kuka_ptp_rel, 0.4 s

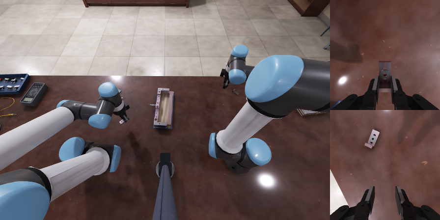R joints -12 7 124 137 96 -80, 544 -413 103, 8 -12 -99, -92 38 -12, 37. L joints 9 -25 150 125 91 -39, 283 253 87, 1 0 -100, 74 67 1, 19. Camera -94 1 847, 50 0 -87, 1 -100 0

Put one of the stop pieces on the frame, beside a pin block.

R: PTP_REL {A1 -11.36, A2 2.68, A3 -4.96, A4 -6.63, A5 -4.84, A6 9.50}
L: PTP_REL {A1 17.80, A2 11.37, A3 -8.11, A4 3.08, A5 -0.08, A6 -0.16}
L: GRIP(0.0)
